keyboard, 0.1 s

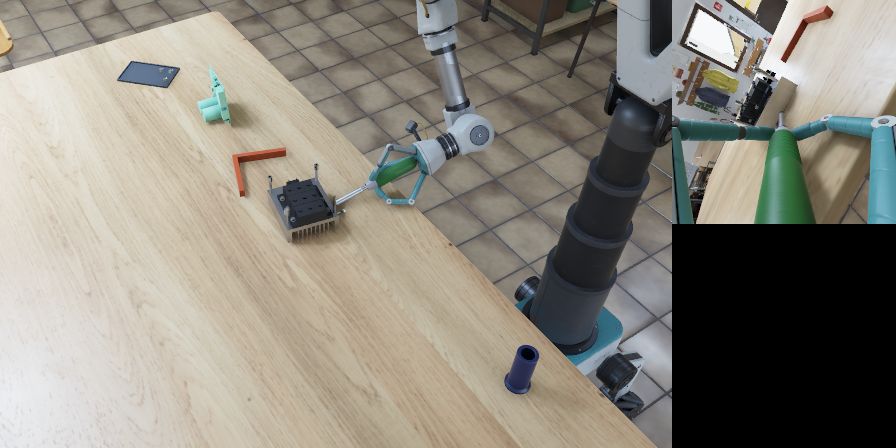R 77 1115 1189, -89 30 -35, 28 95 10, 21, tips 0 -18 165, 14 8 165, -15 9 165. Base. Camera 1141, 1 72 69, 100 -1 0

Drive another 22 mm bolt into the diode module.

> x15
